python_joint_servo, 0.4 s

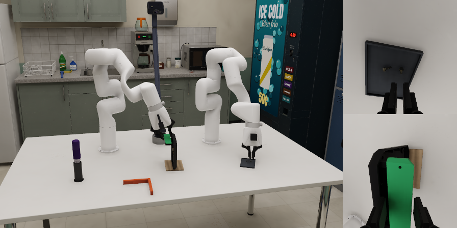R joints 31 -15 8 145 26 38 28, 365 -38 185, 5 33 -94, -13 -93 -34, 38. L joints -21 -1 6 155 25 16 125, 429 432 55, 22 -6 -97, 28 96 0, 8. Camera 1999 -380 785, -94 21 -28, 22 98 0
right.servo_j([0.534, -0.262, 0.148, 2.524, 0.446, 0.664, 0.495])
right.gripper.move(0.038)
left.servo_j([-0.367, -0.010, 0.105, 2.705, 0.443, 0.278, 2.181])
left.gripper.move(0.008)

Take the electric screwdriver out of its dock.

right.servo_j([0.538, -0.271, 0.144, 2.529, 0.458, 0.664, 0.486])
left.gripper.move(0.009)
